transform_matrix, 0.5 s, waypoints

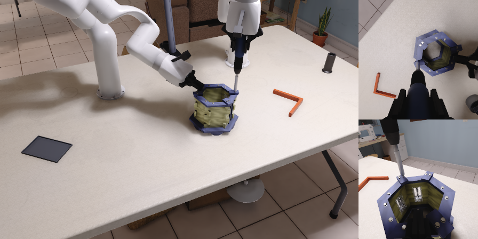R 378 -67 916, 73 58 -35, 59 -80 -11, 0. L 467 42 1095, -1 1 -100, -68 -73 0, 34. Camera 1307 -566 1572, -72 33 -62, 42 91 0
right matrix: 0.350 0.585 0.731 0.378 0.126 -0.803 0.582 -0.067 0.928 -0.112 -0.355 0.916; gripper: 0.000
left matrix: 0.730 -0.683 -0.006 0.467 -0.683 -0.730 0.007 0.042 -0.009 0.000 -1.000 1.095; gripper: 0.034

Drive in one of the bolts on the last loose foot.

right matrix: 0.370 0.587 0.721 0.375 0.132 -0.801 0.584 -0.069 0.920 -0.121 -0.373 0.908
left matrix: 0.730 -0.683 -0.005 0.467 -0.683 -0.730 0.005 0.042 -0.007 0.000 -1.000 1.095; gripper: 0.000
